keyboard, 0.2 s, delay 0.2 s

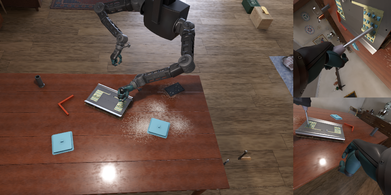R -137 1325 1310, 19 96 -20, -73 0 -68, 3, tips 17 34 106, 18 60 108, 7 43 74, -10 40 66. L -80 1251 884, -17 11 -98, 98 -9 -18, 0, tips 36 -63 103, 20 -35 71, 6 -34 71, -9 -31 65. Base. Camera 1419, 6 80 59, 100 -8 0

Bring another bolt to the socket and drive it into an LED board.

R> x1 L> index 0 0 -1 ring 0 0 1
